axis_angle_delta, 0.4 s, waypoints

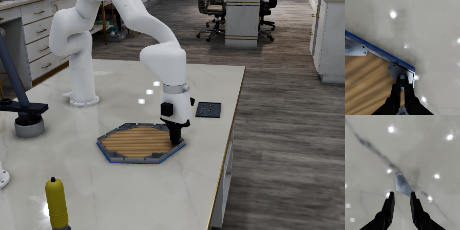R 153 -744 65, 0 0 -100, -99 -11 0, 32. L 539 7 46, 0 0 -100, 94 -35 0, 7. Camera 814 -1153 620, -22 89 -39, 97 23 -2

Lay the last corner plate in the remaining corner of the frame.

right position: 0.0 -0.6 -2.9; rotation: -0.32 -0.14 0.94 0.6
left position: 0.2 0.1 -0.3; rotation: -0.69 0.00 0.72 0.1; gripper: 0.0
